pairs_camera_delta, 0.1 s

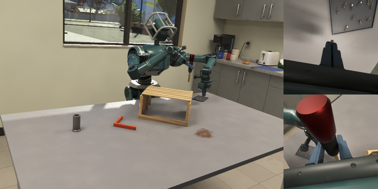R 366 -201 1850, 82 57 8, -10 27 -96, 29. L 494 0 2011, 4 85 52, 77 -36 53, 2. Base. Camera 589, 8 -96 -28

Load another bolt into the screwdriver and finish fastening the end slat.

R: position x=+0 y=-1 z=+0 rotation rx=+0.0 ry=+0.0 rz=-0.1 grip=-29 | L: position x=-4 y=-10 z=-22 rotation rx=+0.9 ry=-16.6 rz=-2.6 grip=-2 | base forward=+0 left=+0 turn_left=+0.0
